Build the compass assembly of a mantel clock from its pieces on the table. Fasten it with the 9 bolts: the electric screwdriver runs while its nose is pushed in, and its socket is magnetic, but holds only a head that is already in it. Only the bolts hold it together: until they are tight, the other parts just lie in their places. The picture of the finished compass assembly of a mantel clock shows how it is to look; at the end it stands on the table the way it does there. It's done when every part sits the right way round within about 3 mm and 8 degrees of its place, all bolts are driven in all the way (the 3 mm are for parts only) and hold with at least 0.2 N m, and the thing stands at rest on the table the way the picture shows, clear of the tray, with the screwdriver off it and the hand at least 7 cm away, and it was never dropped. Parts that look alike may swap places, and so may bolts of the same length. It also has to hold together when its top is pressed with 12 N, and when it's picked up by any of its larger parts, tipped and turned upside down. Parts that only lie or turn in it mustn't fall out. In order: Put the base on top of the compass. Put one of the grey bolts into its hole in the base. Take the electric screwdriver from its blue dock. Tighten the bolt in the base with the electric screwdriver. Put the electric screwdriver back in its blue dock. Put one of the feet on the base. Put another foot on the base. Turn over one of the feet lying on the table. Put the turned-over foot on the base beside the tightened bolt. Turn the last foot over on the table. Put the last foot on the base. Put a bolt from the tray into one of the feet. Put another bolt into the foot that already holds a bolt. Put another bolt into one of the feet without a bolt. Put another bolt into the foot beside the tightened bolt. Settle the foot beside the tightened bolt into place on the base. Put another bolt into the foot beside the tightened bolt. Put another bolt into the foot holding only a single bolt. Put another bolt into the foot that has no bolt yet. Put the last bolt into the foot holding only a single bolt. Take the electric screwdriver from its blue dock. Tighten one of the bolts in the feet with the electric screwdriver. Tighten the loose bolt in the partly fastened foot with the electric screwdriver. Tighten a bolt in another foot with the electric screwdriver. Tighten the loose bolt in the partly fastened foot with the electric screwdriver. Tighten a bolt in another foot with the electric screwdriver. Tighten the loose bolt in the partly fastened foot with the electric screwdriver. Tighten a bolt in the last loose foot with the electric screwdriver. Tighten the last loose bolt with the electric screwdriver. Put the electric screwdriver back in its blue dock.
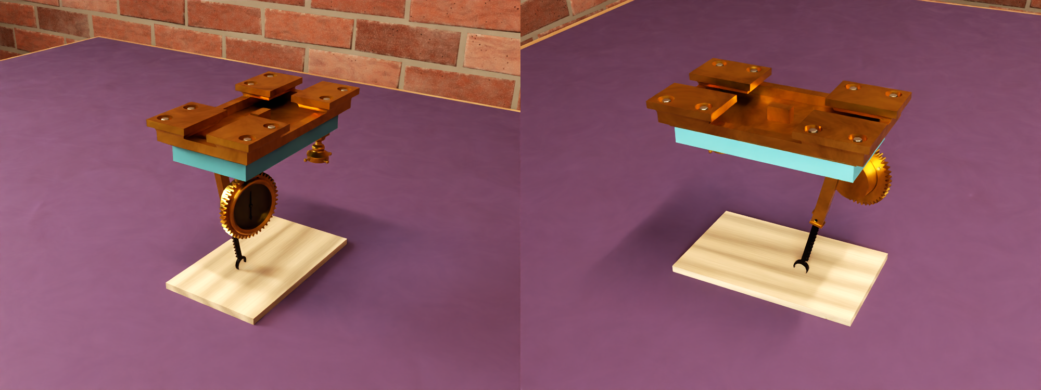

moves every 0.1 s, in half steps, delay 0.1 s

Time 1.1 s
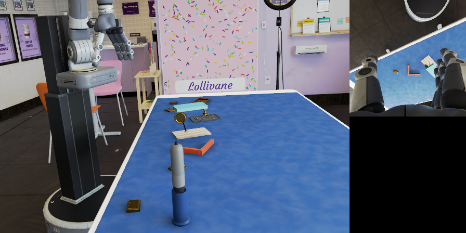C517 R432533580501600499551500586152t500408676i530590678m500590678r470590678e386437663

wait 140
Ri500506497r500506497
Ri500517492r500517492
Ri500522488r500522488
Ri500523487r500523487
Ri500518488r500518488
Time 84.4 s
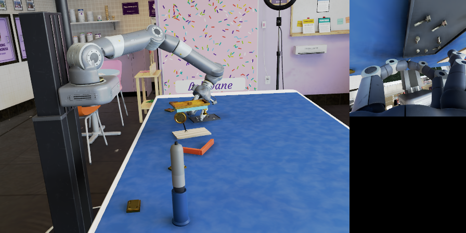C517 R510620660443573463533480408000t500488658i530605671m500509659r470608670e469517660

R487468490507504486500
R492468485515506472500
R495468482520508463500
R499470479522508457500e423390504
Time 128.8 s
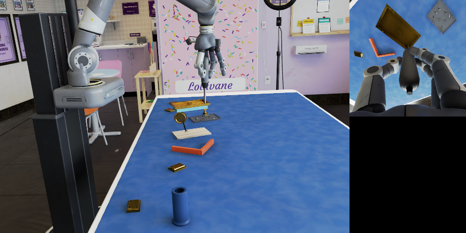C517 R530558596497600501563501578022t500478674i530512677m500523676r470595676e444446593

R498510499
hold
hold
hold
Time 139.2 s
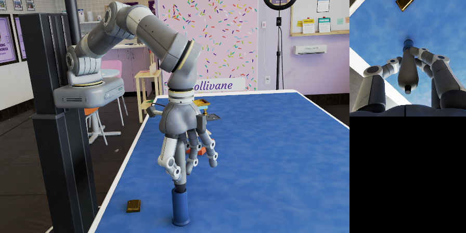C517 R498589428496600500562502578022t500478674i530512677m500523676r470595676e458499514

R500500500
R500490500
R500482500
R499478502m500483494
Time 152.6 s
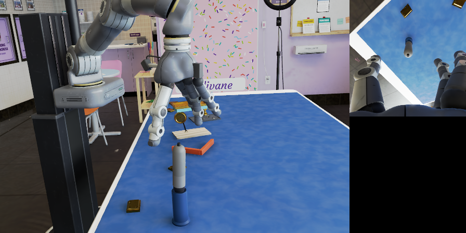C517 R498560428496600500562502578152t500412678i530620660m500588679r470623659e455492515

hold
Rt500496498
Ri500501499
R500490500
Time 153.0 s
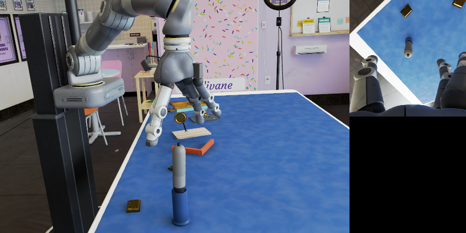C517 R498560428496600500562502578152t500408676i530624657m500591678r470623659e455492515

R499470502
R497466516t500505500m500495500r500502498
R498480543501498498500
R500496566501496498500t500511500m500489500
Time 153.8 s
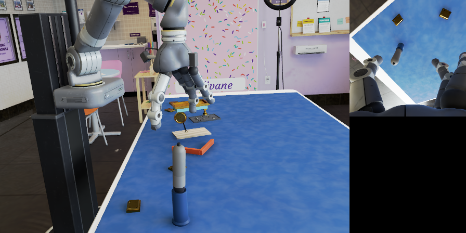C517 R497557450498600500559502581127t500423676i530625657m500573679r470622659e453468535

R492508583502496501500t500506499m500489499
R494508583502494501500t500506499m500489499
R499506588502494501500t500507500m500489500
R500504590502494501500t500508500m500487500
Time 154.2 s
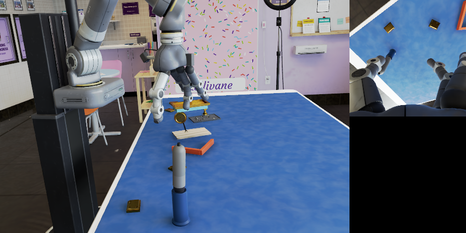C517 R495559469498600500556501583107t500430676i530625657m500560678r470622659e448457548

R497506591t500509500m500487500
R495508590502496501500t500509500m500488496
R496508589502494501500t500509500m500488490
R496508589500494500500t500509500m500487483
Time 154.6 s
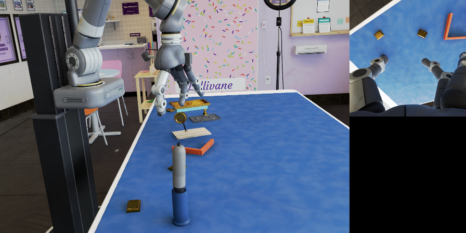C517 R494561489498600500552501585081t500439676i530625657m500543674r470622659e442449559

R496508593500494500500t500510500m500488486
R496508598502494501500t500510500m500496493
R495510599502494501500t500511495m500497497
R494512603502494501500t500512490m500498499
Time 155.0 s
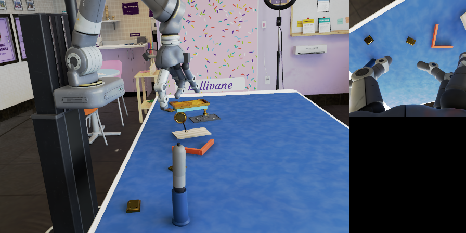C517 R493563513498600499548502588057t500452674i530625657m500533660r470622659e434443569

R493510605502494501500t500512485m500497499
R494510608503494499500t500512486
R495510606501494498500t500509495i500499501m500496499r500502498
R495510604500494500500t500505502i500495505m500488496r500499501
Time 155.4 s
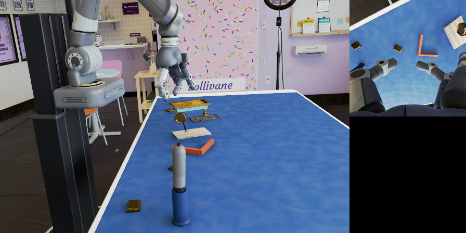C517 R492565534499600499544501590042t500465660i530625657m500530660r470622659e424440577

R494510603502494501500t500509501i500493506m500480492r500496503
R494512603502494501500t500512496i500493506m500479490r500493506
R493510600503494499500t500496497i500497502m500510504r500496503
R495510601503494499500t500495497i500506495m500517507r500507494
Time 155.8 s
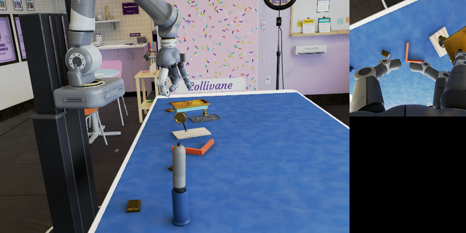C517 R491568557499600499540501592015t500474659i530618663m500512653r470616664e418438582

R495510604502494501500i500507494
R496512607502494501500
R497512609503494499500
R497510609503494499500i500502498
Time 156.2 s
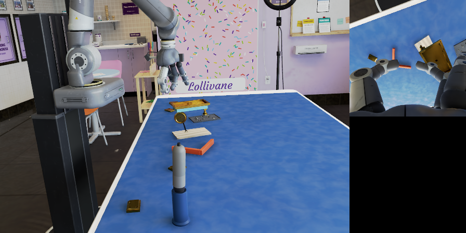C517 R490571584499600499536501593040t500467658i530622659m500530660r470625657e416438585

R499508606503494499500
R501508602503494499500
R501508602503494499500
R498508603503494499500
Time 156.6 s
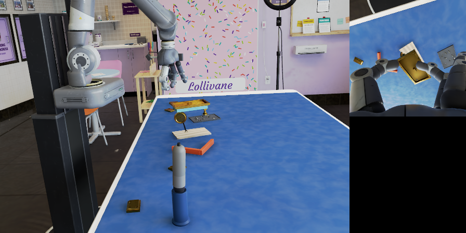C517 R489572607499600500531501595040t500467658i530622659m500530660r470625657e418438588

R498508603503494499500
R498506603502494501500
R498508603502494501500
R498512603503494499500e532508535
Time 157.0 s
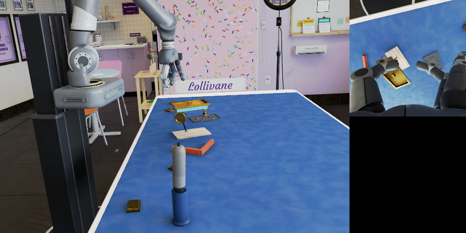C517 R489574627499600500528501596040t500467658i530622659m500530660r470625657e424440593

R503514603501492498500
R504516604501492498500
R504514605503494499500
R502510605503494499500
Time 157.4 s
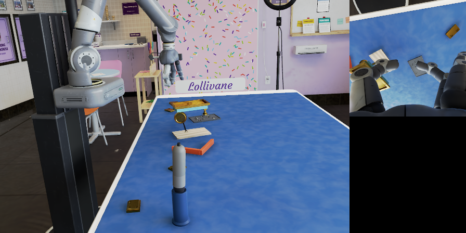C517 R489577650499600499523501597040t500467658i530622659m500530660r470625657e433443603

R499508606503494499500
R499508606503494499500
R498508603503494499500
R496508602503494499500
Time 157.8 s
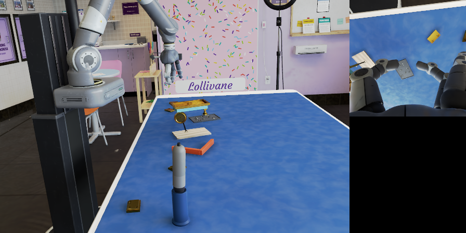C517 R489579674499600500518500598040t500467658i530622659m500530660r470625657e441449614

R498508603501494498500
R502508605501494498500
R502510605503494499500
R503512603503492499500
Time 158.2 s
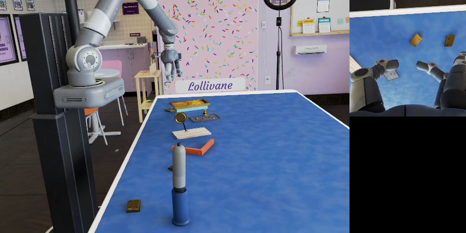C517 R489581697500600500514500599040t500467658i530622659m500530660r470625657e447458627

R501514602503492499500
R500514604503494499500
R502512605503494499500
R503510603502494496500
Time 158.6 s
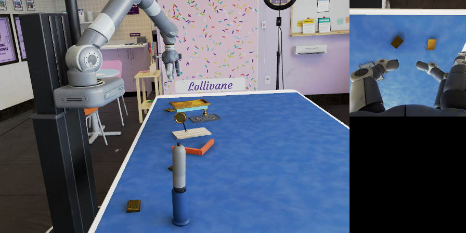C517 R489584723500600500508500600040t500467658i530622659m500530660r470625657e451470641

R503514601502494496500
R501520593503494499500
R501534573503494499500
R500548551
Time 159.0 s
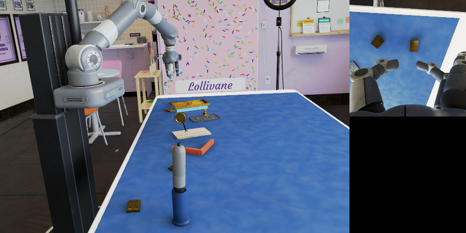C517 R489589740500600500504500600040t500467658i530622659m500530660r470625657e452487655

R502564525
R503578508
R504584500
R504582497
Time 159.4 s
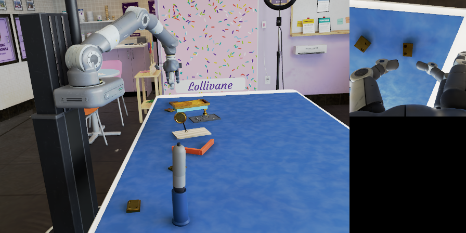C517 R490605744501600500504499600040t500467658i530622659m500530660r470625657e453498661

R501576498
R498562499
R498542499
R500524500
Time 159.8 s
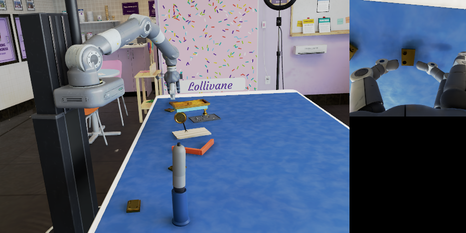C517 R490619744501600501504499600040t500467658i530622659m500530660r470625657e455505663

hold
hold
hold
hold
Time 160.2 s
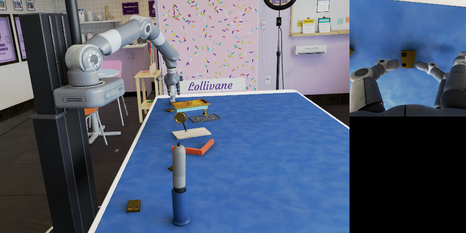C517 R490620744501600501504499600040t500467658i530622659m500530660r470625657e455506663

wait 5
R498502499
R499510502
R499516502
R499518502
R499512502
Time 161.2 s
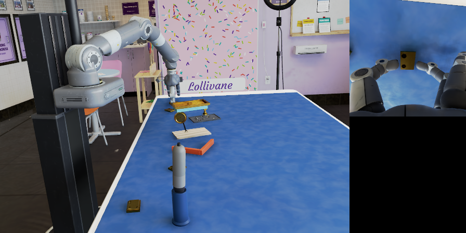C517 R490623744501600501504499600040t500467658i530622659m500530660r470625657e455508664

R500506500
R500502500
hold
hold
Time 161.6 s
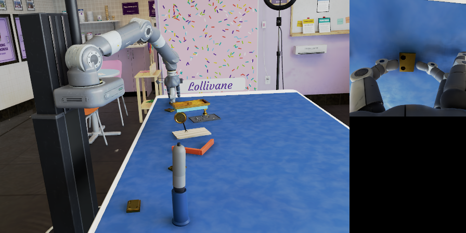C517 R490624745501600501504499600040t500467658i530622659m500530660r470625657e455509664

Rt500506500i500502498m500495500
hold
Rm500495500
Rt500499500i500503497m500495500
Rt500499500i500503497m500499500
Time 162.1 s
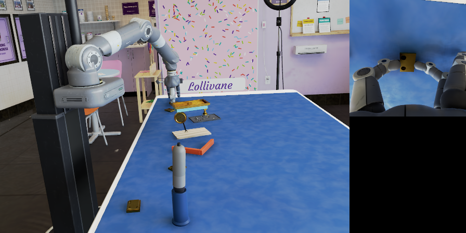C517 R490624745501600501504499600031t500470658i530621660m500525660r470625657e455509664

Rt500501499i500501499m500496498r500498502
Ri500499501r500495504
Rt500504499i500498502m500495498r500494505
Ri500498502r500495504
Rr500494505
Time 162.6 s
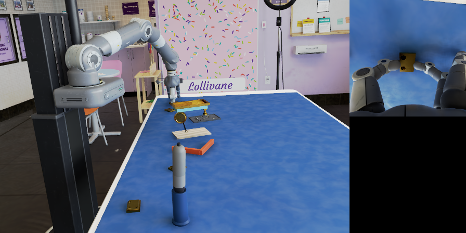C517 R490624745501600501504499600030t500471658i530619662m500524659r470619662e455509664

Ri500498501r500494505
hold
Rr500499501
Ri500503498r500502499
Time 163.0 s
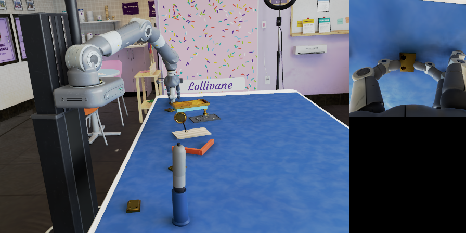C517 R490624745501600501504499600030t500471658i530612667m500524660r470614666e455509664

hold
R500498500
hold
R499496502m500494498
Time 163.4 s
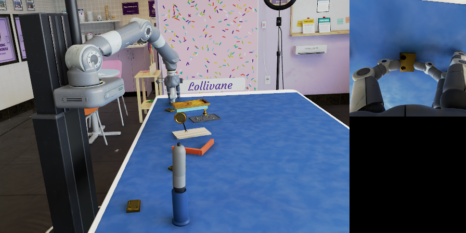C517 R490624745501600501504499600030t500471658i530616664m500524660r470614666e455509664

Rt500504498i500499500m500493498r500501499
R499496502t500505498i500498501r500500499
R500488500i500497502m500492497r500499501
R500478500t500506497m500491496r500499500
R502468481t500507497i500501499m500490496r500500499
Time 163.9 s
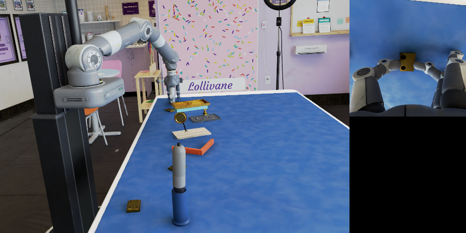C517 R489622745501600501504499600029t500471658i530609669m500524660r470610669e455507664

R503460451500498500500i500501499m500489496r500499500
R507456424500496500500i500501500m500489495r500501499
R507458404499494502500i500502499r500503498
R506464397499494502500
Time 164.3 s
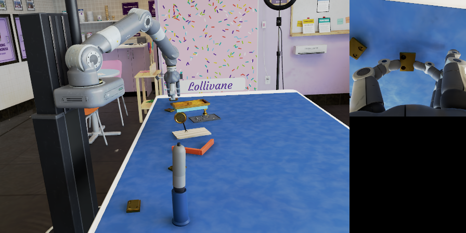C517 R491613730501600502501498600029t500471658i530608671m500524661r470604673e457490653

R503466400499494502500i500500499r500504497
R501464403499494502500
R504464402497494501500i500498501r500503498e492434441
R505466401497494501500i500493504
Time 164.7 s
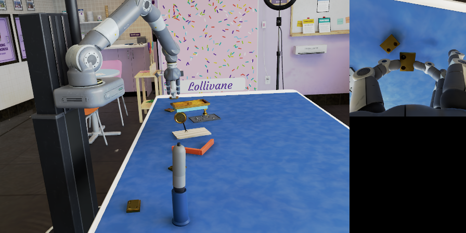C517 R492606708501600502496498600029t500471658i530607670m500524661r470603674e457473639

R502468402497496501500i500492505
R503468400497496501500i500494503
R505466396499494502500i500497501
R506464397499494502500
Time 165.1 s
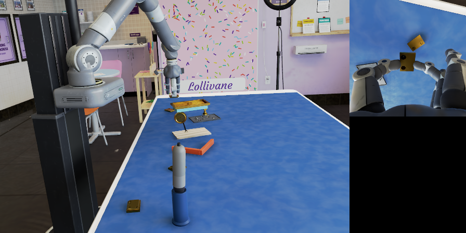C517 R492600689501600502493498600029t500471658i530600675m500524661r470604673e455461624

R509466400497494501500i500497501
R506468403497494501500i500496502
R503466404499494502500i500496502
R505464401500494500500
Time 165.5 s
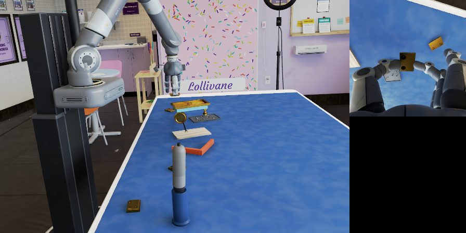C517 R493592667501600502488498599029t500471658i530597676m500524661r470605673e449452609

R508464398498494499500
R510464399497496501500
R511466397497496501500
R512464395499494502500
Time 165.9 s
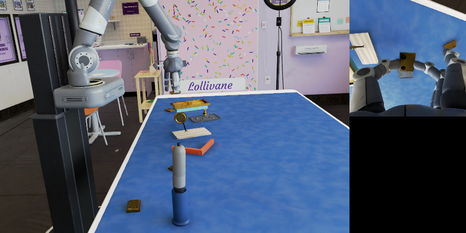C517 R495584644501600502484498599029t500471658i530595676m500524661r470605672e440445596

R511462397499494502500
R510464399497496501500
R507468400497496501500
R508470398499494502500
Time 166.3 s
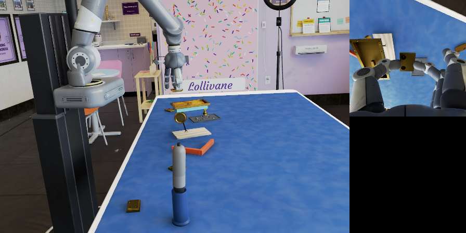C517 R497576618501600502479498598029t500471658i530595676m500524661r470605672e430440589

R505472396499494502500
R502474402498496499500
R503478413498496499500
R505498432497496501500
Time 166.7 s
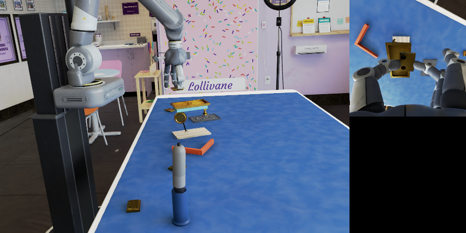C517 R498571599501600502475498597029t500471658i530595676m500524661r470605672e422439585

R507530452
R504552473
R498562490
R496554498
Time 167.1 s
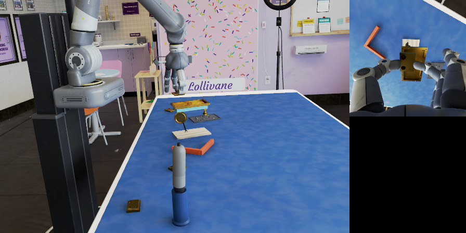C517 R499580590500600502474498596029t500471658i530595676m500524661r470605672e430441582

R499538497
R501520498501498498500
hold
R498500499500500500500
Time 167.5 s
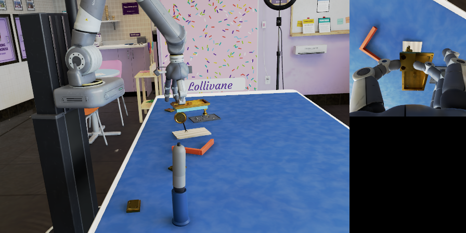C517 R499586589500600502473498596029t500471658i530595676m500524661r470605672e435442581

hold
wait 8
R500500500
R502504501
R502506501
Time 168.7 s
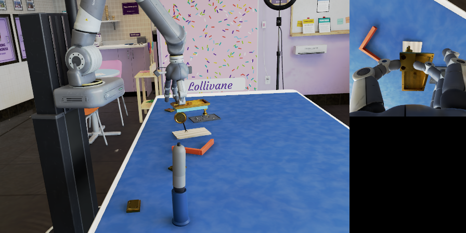C517 R499586589500600502473498596029t500471658i530595676m500524661r470605672e435442581

hold
R500502500
hold
hold
hold
